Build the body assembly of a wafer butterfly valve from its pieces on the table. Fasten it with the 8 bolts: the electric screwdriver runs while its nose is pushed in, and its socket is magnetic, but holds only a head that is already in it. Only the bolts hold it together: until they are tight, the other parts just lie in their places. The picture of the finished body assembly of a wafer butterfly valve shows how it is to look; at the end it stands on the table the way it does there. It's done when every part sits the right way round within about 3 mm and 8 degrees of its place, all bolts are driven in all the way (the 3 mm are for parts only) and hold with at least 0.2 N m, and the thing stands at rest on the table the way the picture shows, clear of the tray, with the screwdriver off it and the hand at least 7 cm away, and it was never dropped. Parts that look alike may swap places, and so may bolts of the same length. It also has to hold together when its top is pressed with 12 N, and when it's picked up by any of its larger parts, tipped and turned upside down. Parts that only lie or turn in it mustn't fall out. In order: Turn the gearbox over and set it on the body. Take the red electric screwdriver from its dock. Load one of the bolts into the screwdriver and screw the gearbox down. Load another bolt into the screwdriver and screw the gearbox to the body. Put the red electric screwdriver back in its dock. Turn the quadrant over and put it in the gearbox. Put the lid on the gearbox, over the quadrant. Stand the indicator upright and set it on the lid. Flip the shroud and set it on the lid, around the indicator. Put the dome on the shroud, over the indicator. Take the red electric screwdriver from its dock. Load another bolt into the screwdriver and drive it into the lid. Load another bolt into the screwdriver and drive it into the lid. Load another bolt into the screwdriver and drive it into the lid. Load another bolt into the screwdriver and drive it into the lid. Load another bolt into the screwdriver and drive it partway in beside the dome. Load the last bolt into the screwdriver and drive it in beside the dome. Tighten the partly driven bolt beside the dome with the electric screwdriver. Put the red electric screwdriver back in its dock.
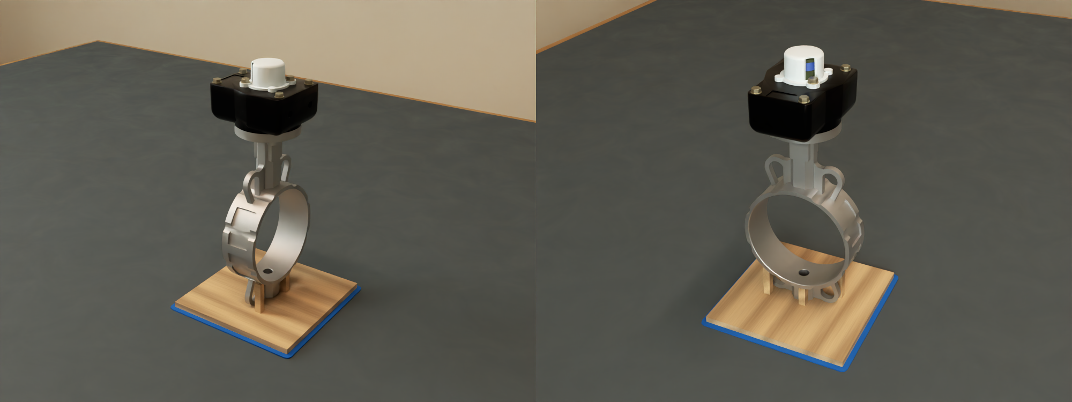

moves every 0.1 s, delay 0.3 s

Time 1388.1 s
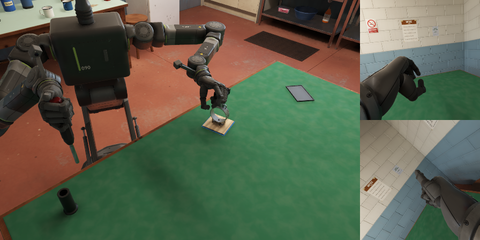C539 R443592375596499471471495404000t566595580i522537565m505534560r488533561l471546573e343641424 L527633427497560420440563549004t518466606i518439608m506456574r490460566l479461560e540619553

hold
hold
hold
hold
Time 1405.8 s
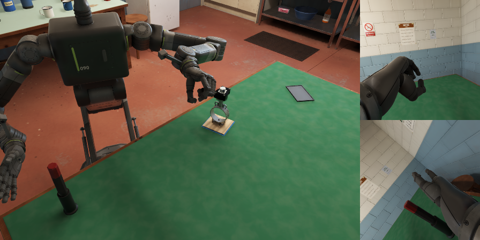C539 R393652381596497471470493405048t569588586i534646593m506657598r477648594l451621585e300669471 L515618417496560420439562549004t518466606i518439608m506456574r490460566l479461560e540627534

L478485481
L475490479e493505461
L477495481
L480497484
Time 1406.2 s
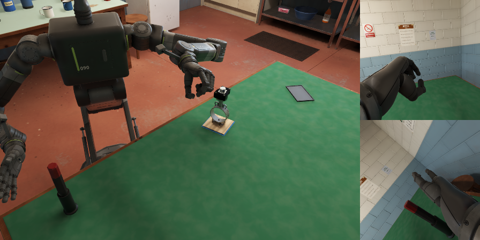C539 R393651381596497471470493405048t569588586i534646593m506657598r477648594l451621585e300669471 L512612415496560420439562549004t518466606i518439608m506456574r490460566l479461560e539627528

L484498488
L488498491
L493498495
hold
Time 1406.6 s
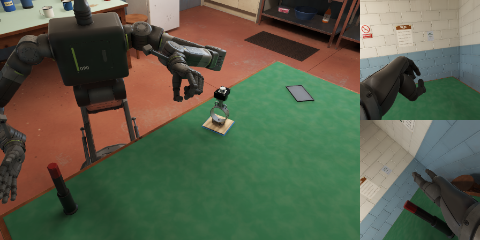C539 R393652380596497471470493405048t569588586i534646593m506657598r477648594l451621585e300669471 L503610407496560420439562549004t518466606i518439608m506456574r490460566l479461560e536630514

hold
hold
L500499501500501500500
hold
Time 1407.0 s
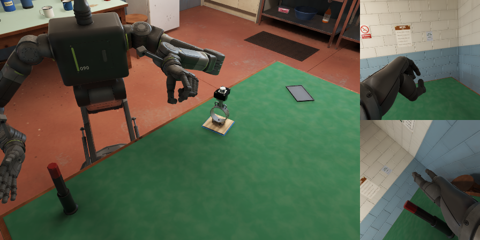C539 R393652380596497471470493405048t569588586i534646593m506657598r477648594l451621585e300669471 L500609404496560420439562549004t518466606i518439608m506456574r490460566l479461560e534630509

hold
hold
hold
hold
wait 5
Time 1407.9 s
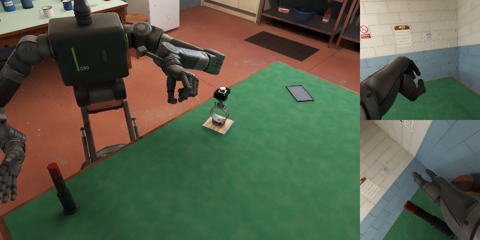C539 R393652380596497471470493405048t569588586i534646593m506657598r477648594l451621585e300669471 L500609404496560420440562550004t518466606i518439608m506456574r490460566l479461560e535630509

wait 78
Le503491503
Le506480506
Le507473508
Le506473508
Le505473507
Le503474507
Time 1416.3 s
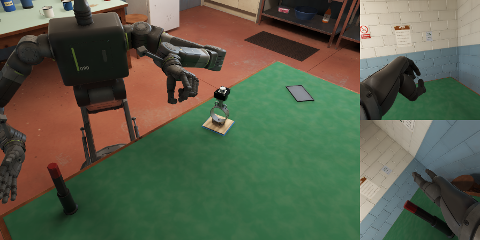C539 R393652380596497471470493405048t569588586i534646593m506657598r477648594l451621585e300669471 L500609404496560420440562550004t518466606i518439608m506456574r490460566l479461560e536627510

Le502475506
Le501474506
Le501476505
Le500476504
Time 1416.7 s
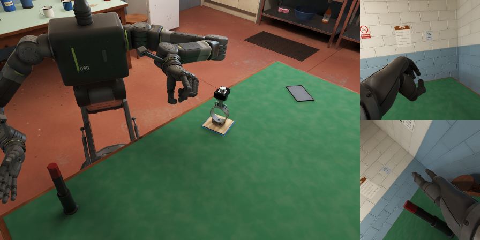C539 R393651380596497471470493405048t569588586i534646593m506657598r477648594l451621585e300669471 L500609404496560420440563550004t518466606i518439608m506456574r490460566l479461560e538616513

Re501502500 Le499477504
Le497475504
Re502499503 Le497474504
hold
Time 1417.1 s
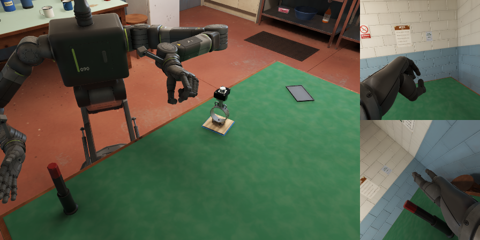C539 R393652380596498471470493405048t569588586i534646593m506657598r477648594l451621585e299670471 L500610404496560420440562550004t518466606i518439608m506456574r490460566l479461560e538606515

hold
hold
hold
hold
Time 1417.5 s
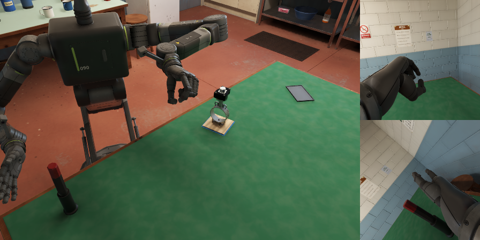C539 R393652381596497471470493405048t569588586i534646593m506657598r477648594l451621585e300670472 L500610404496560420440562550004t518466606i518439608m506456574r490460566l479461560e537598517

hold
hold
hold
hold
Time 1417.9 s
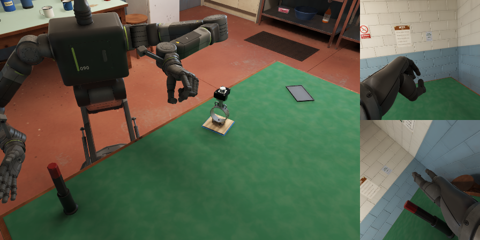C539 R393652380596497471470493405048t569588586i534646593m506657598r477648594l451621585e300669471 L500609404496560420440562550004t518466606i518439608m506456574r490460566l479461560e537598517

hold
hold
hold
hold
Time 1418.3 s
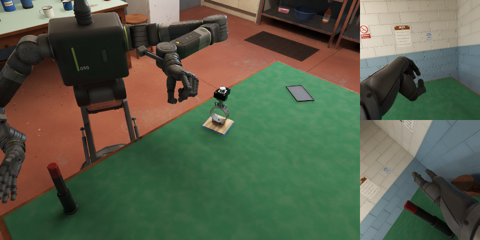C539 R393652380596497471470493405048t569588586i534646593m506657598r477648594l451621585e300669471 L500609404496560420440562550004t518466606i518439608m506456574r490460566l479461560e537598517

done
